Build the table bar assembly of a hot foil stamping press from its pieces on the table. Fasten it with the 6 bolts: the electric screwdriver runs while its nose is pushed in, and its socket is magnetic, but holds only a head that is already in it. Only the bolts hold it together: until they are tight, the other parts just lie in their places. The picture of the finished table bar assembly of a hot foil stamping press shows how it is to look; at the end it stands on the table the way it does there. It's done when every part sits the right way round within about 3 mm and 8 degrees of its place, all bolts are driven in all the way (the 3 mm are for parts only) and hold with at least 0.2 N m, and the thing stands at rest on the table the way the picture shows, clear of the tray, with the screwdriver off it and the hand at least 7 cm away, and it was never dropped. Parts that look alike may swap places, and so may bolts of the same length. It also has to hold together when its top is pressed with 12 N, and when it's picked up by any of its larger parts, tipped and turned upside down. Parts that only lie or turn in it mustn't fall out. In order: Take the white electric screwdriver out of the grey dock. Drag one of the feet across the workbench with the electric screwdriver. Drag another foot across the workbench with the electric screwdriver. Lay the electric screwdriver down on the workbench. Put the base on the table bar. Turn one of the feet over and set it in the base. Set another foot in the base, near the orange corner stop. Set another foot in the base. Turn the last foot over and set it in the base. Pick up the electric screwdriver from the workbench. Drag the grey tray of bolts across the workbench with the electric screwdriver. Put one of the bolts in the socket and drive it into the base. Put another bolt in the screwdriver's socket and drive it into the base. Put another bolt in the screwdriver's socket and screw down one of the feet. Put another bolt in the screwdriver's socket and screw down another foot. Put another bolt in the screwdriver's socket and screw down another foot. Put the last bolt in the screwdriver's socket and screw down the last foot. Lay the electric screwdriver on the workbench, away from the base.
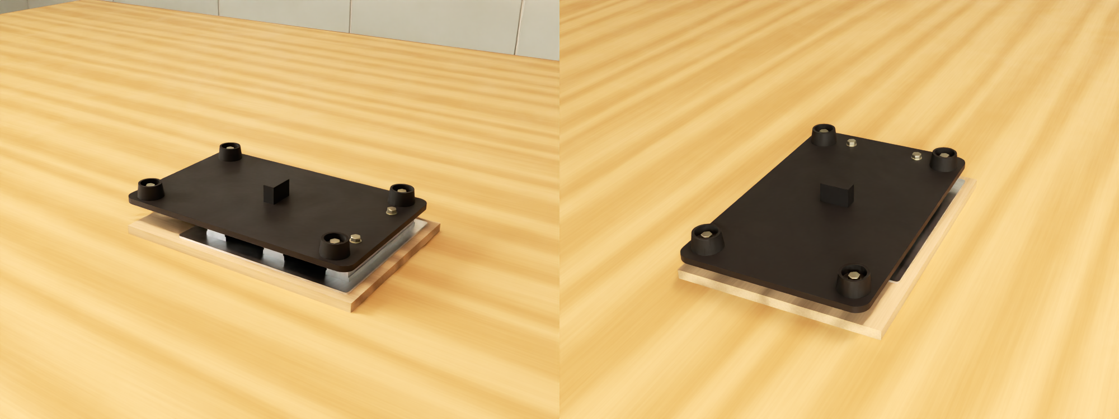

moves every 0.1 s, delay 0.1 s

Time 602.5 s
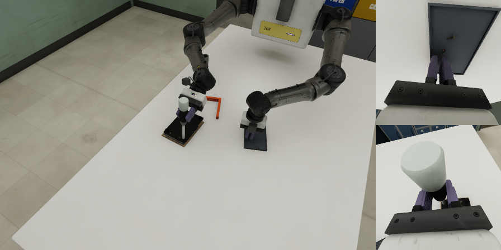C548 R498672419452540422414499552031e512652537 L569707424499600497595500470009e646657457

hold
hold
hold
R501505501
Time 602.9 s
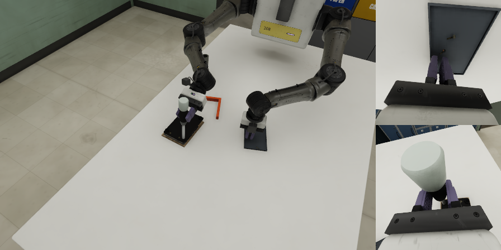C548 R498672419452540422414499552031e512652537 L569707424499600497595500470009e646657457

hold
R501505502
hold
hold
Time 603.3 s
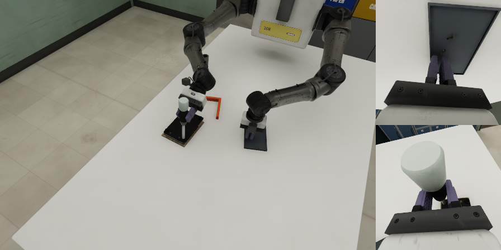C548 R498673419452540421414499552031e512652537 L569707424499600497595500470009e646657457

hold
hold
R500505501
hold
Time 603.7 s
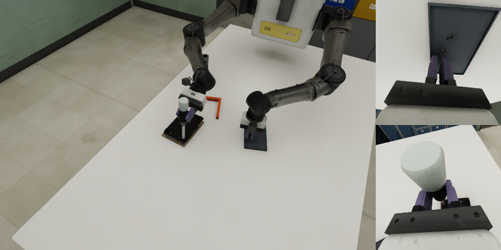C548 R498673419453540421414499551031e512652537 L569707424499600497595500470009e646657457

hold
hold
hold
hold
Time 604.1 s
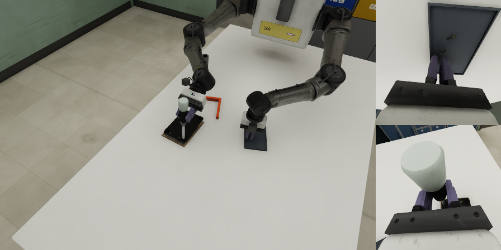C548 R498673419453540421414500552031e512652537 L569707424499600497595500470009e646657457

hold
hold
hold
hold
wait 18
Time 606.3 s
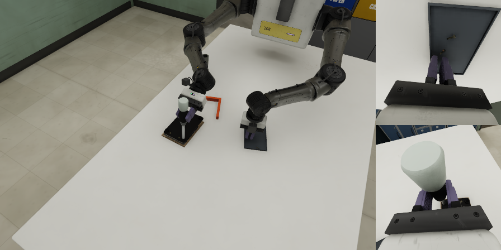C548 R498673419453540421414500552031e512652537 L569707424499600497595500470009e646657457

hold
hold
hold
hold
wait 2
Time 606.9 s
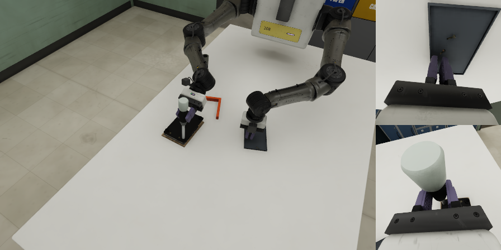C548 R498673419453540421414500552031e512652537 L569707424499600497595500470009e646657457

hold
hold
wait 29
R501504501
R501502501501498499500
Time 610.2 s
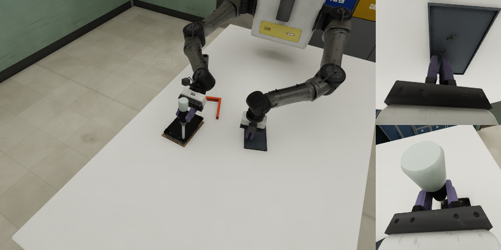C548 R498673419453540422414500552031e512652537 L569707424499600497595500470009e646657457

R501500500501497499500
R500498499501496499500
R501498498
R501498499500499500500
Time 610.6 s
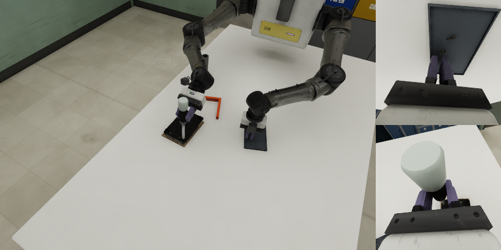C548 R497672418456541420412500548031e512651537 L569707425499600497595500470009e646657457

hold
R500497500
R500496499
hold
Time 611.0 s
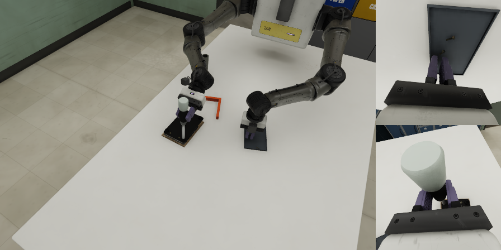C548 R498672418456541420412499548031e512651537 L569707425499600497595500470009e646657457

R500495499
hold
R500497499 L500501499
R499496500 L500503499500502500500
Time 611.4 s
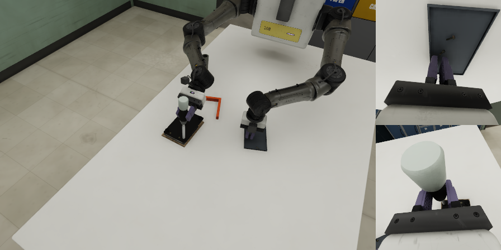C548 R498671418457541420412500547031e512651537 L569707425499600497595500470009e646657457

R499492500 L500505500500504500500
R499489501500501500500 L500508500500506500500
R499488501500502500500 L500509500500506500500
R500488501500503500500 L500508500500504500500
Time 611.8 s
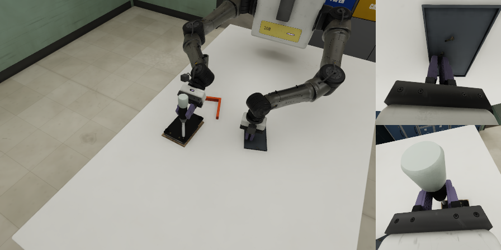C548 R497667419455541420413500549031e512649537 L569710425499600497593500463009e646658458

R500488501500503500500 L500505500
R500490500
R499494500500501500500
hold
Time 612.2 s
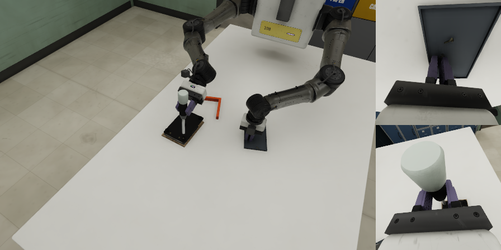C548 R497663419453541422414500551031e512647536 L569710425498600497592500462009e646659458

hold
L500503500500500500497
hold
hold
hold
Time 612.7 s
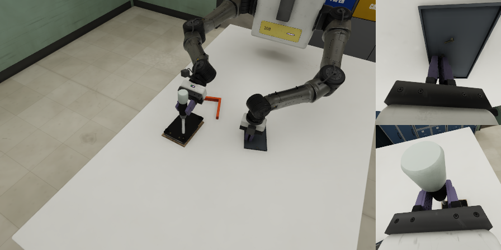C548 R497663419453541422414500552031e512647536 L569710425498600497592501461003e646659458

L502503499500500499497
R501499500
hold
L502503499500499499508
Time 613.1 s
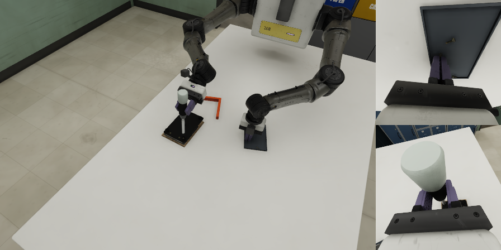C548 R497663419453541422414500551031e512647536 L569710425498600497592501461002e646659458

hold
hold
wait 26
L502500499
L502496499
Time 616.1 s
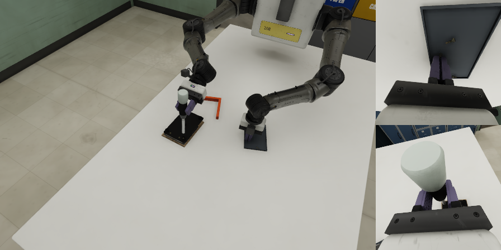C548 R497663419453541422414500551031e512647536 L569710425498600497592500462002e646659458

L502487499502498500500
L500476500505496502500
L498475501510491505500
L497482503516486507500
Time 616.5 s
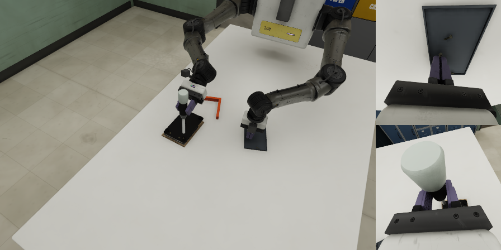C548 R498663419453541422414500551031e512647536 L569704425496600502594504466002e646656457

R502499500 L498487504521482509500
R506497501 L498489505523481509500
R515495501 L498489504523481509500
R524493502e501495498 L498489503523481509500
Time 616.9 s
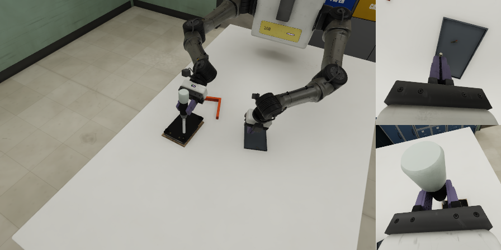C548 R499662419453541422414500551031e512647536 L568698427480594529598522496002e647658457

R533491504 L497489501524481509500
R539487507 L495491499524482508500
R544486508 L492493498524482507500
R545485508e506493493 L490494497524482507500
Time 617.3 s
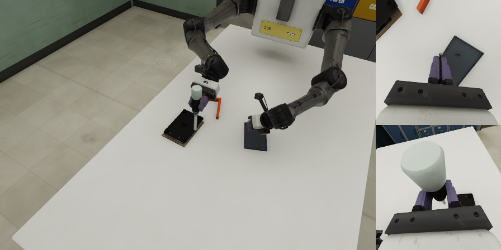C548 R517657422453541422414500551031e513645535 L566693427456573553589528536002e647661458

R545485507 L489495495524482508500
R545486507 L489495494524483508500
R545487506 L489496495525483507500
R544486505e515491486 L490496496525484507500
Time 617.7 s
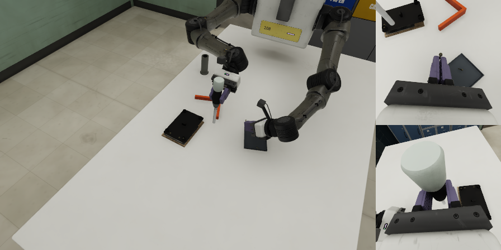C548 R536652425453541422414500551031e517643531 L562691425435545561573517566002e643664460

R540486504 L490495499523486507500e504516503
R535488504 L488496503520488506500
R527491503 L488496506513492504500
R518495501 L489500507506496502500
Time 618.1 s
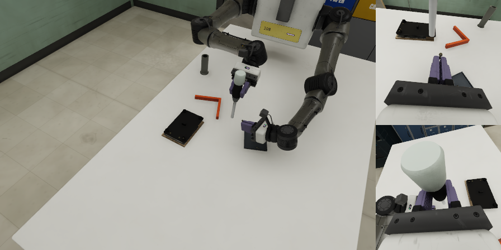C548 R550647426453541422414500551031e523640526 L558690426422523559561502580002e645671462

R509496500 L492499506
hold
L499500500
hold
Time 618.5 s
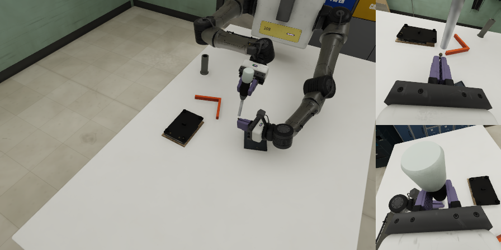C548 R553646426453541422414500552031e524639525 L555690428421521558559500581002e645673463

R500500500
hold
hold
R500499500
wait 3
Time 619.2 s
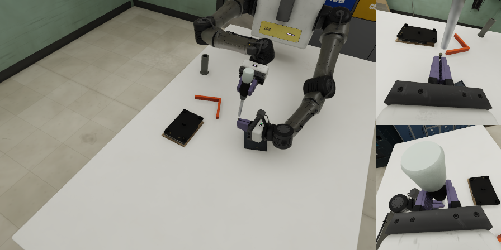C548 R554646427453541422414500551031e524639525 L555690428421521558559500581002e645673463

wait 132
R500498500
R500494500
R496492500
R486496500
R474501500
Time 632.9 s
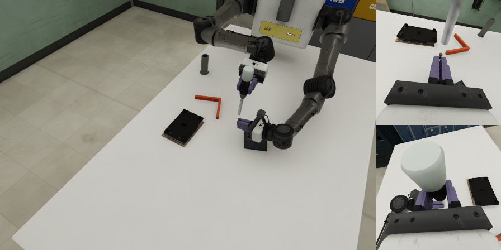C548 R551644427453541422414500551031e523639526 L555690428421521558559500581002e645673463

R463507501e482504514
R456511501
R452512501
R452512501e480506519
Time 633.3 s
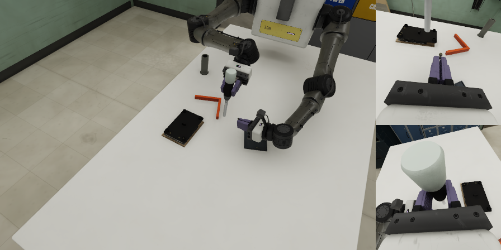C548 R533649427453541422414500551031e515642533 L555690428421521558559500581002e645672463

R453509502 Le501502499
R454509503
R454510504e485505517
R454511503 Le500499500
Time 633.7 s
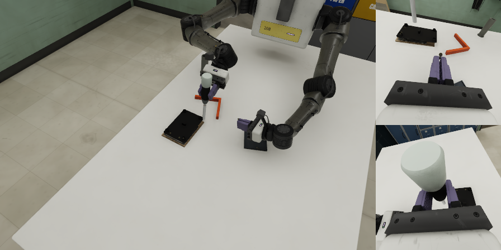C548 R513653428453541422414500551031e507644541 L555690428421521558559500581002e645672463

R454512502e489504514
R455512501 Le501503499
R455509501
R457510501e494502507
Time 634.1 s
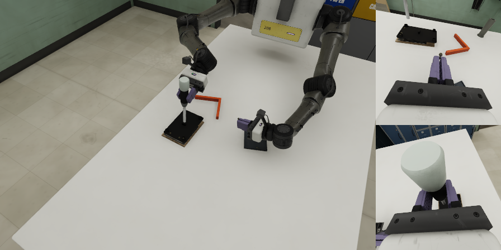C548 R494659429453541422414500551031e504646546 L555690428421521558559500581002e645673463

R464506502
R473506502
R482504501
R488502500
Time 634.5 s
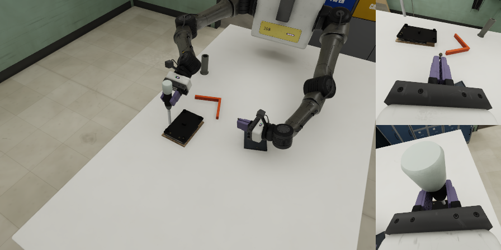C548 R481662430453541422414500551031e502646548 L555690428421521558559500581002e645673463

R495500500
hold
hold
hold
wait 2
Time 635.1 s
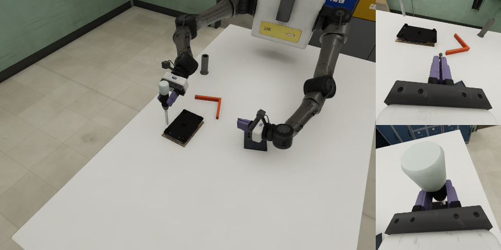C548 R480662430453541422414500551031e502647548 L555690428421521558559500581002e645673463

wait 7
L499496500
L499492500499501499500
L500492499496504495500
L502494500492508490500
L505501501487511485500
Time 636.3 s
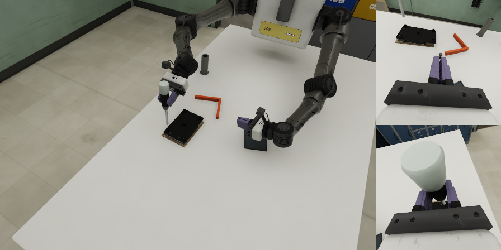C548 R480662430453541422414500551031e502647548 L556687428426530561564500577002e643668461

L509510502483513482500
L513516501482515482500
L515517501480515482500
L515516500479515483500
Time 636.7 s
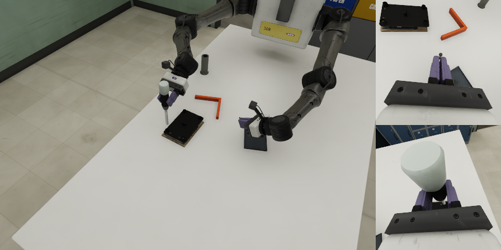C548 R480662430453541422414500551031e502647548 L560692428447558562577501564002e638659461

L515516499478515484500
L514515498478515486500
L514514498477515487500
L514514498476515488500e515497493
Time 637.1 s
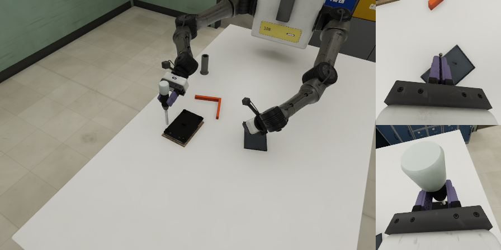C548 R480662430453541422414500551031e502647548 L566698428476585546589501545002e640657460

L514513497475515490500
L513512496476515492500
L512512495477514493500
L507513496481512495500
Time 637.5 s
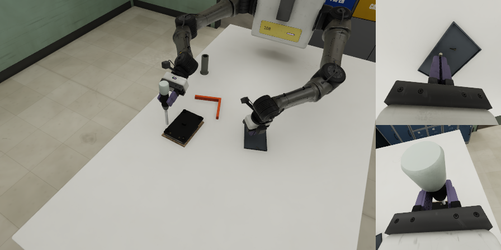C548 R480662430453541422414500551031e502646548 L572704426496599514597501524002e648657456

L503515498486508497500
L500514499492504498500
L499511499497502499515
L499507500499501500506
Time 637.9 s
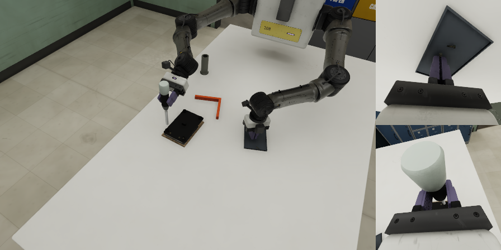C548 R480662430453541422414500551031e502646548 L573710426501600497599500514002e649658456

L499503500
hold
hold
hold
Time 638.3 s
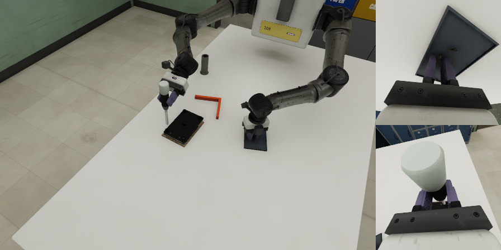C548 R480662430453541422414500551031e502646548 L573711426501600496599500513007e649659456

L500501500
hold
L500501500500500500497
hold
hold
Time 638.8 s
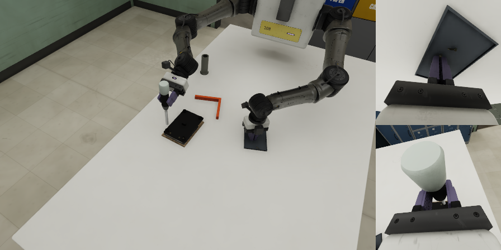C548 R480662430453541422414500551031e502646548 L573711426501600496599500513002e649659456

hold
hold
hold
hold
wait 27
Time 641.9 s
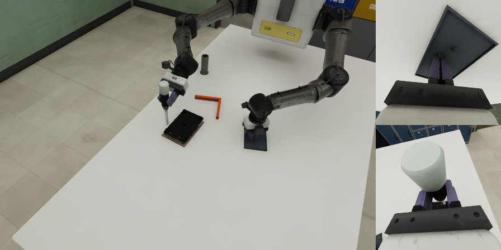C548 R480662430453541422414500551031e502646548 L573711426501600496599500513002e649659456

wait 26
L499500500
L499496500
R500499500 L499490501501499500500
R504499500 L499480501504497501500
R510498500 L500474501508495502500
R520496500 L500476502515491504500
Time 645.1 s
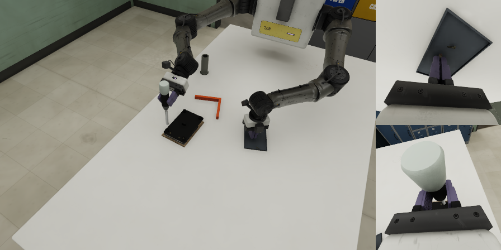C548 R481662430453541422414500552031e502646548 L573705426500600500599500516002e649656456

R530495499 L499482504522487506500e496495500
R539492498 L498485505526485507500
R545489497e507496490 L496485504526485509500
R549488496 L494488502525485511500
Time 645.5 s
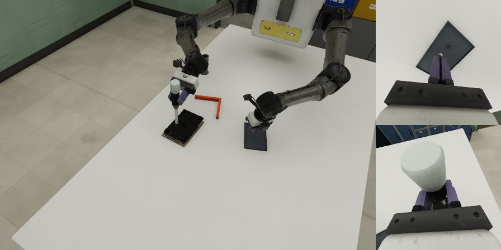C548 R498659429453541422414500552031e504646546 L572696428485592536593500537002e648655456

R550488497e510495486 L492490500524485512500
R551490497 L488493498523485513500
R551489497 L485493496522485515500
R551487498e516493482 L484493494521484517500
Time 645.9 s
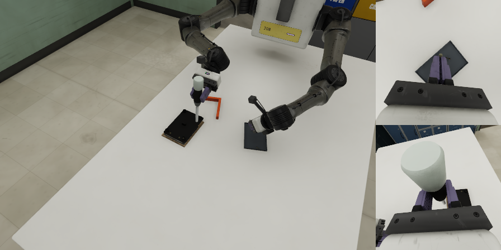C548 R517655428453541422414500552031e509645539 L568693428463574556584501555002e645659458

R549489499 L485494493521484517500
R550489499 L484494494520485518500
R549488498e522492480 L484495495518485519500
R544489498 L484496500514487517500e508522505
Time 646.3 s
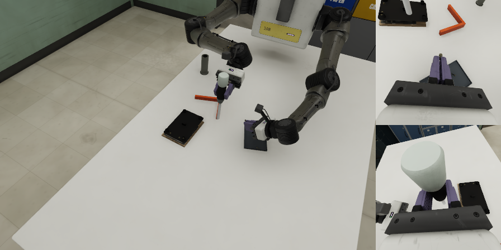C548 R538650428453541422414500551031e517642531 L562691425434541563569500573002e643665461

R537492497 L485497505510490513500
R525496498 L487499507506494507500
R515494498 L490499506502498503500
R505497498 L493500503
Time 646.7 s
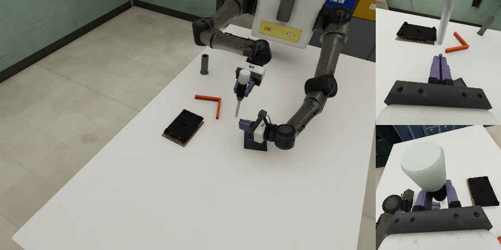C548 R552647427453541422414500552031e524641526 L556689427421522558559500581002e645672462

R501498499
L500500500500500500500
hold
hold
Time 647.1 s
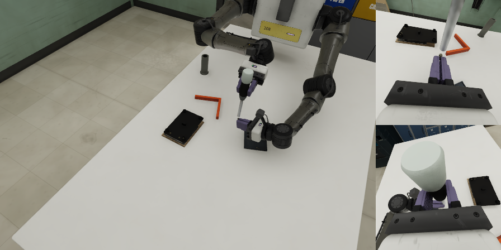C548 R553647426453541422414500552031e524641525 L555690428421521558559500581002e645672463

hold
hold
hold
hold
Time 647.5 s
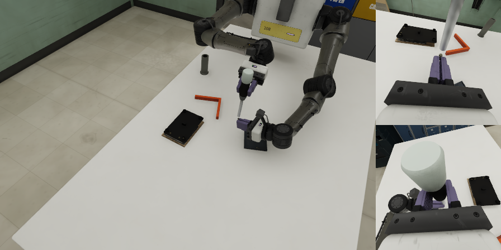C548 R553647426453541422414500552031e524641525 L555690428421521558559500581002e645672463

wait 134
R501501500
R501503500e500499500
R502505500
R501505500 L500499499
R501506499
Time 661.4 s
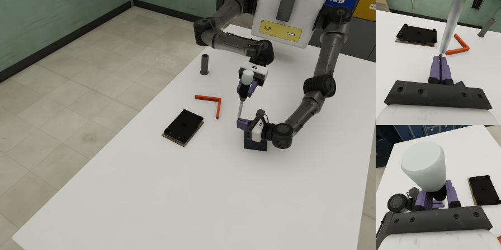C548 R554649426453541422414500552031e524641525 L555690428421521558559500581002e645672463

R501503499
R500501500
R499502501
hold
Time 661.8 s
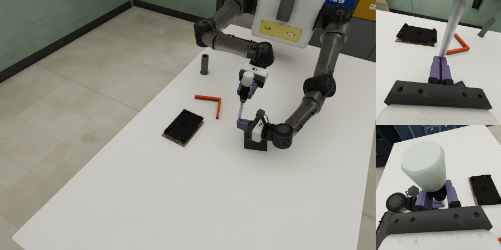C548 R554650426453541422414500551031e524642525 L555690428421521558559500581002e645672463

R499502500
hold
hold
hold
hold
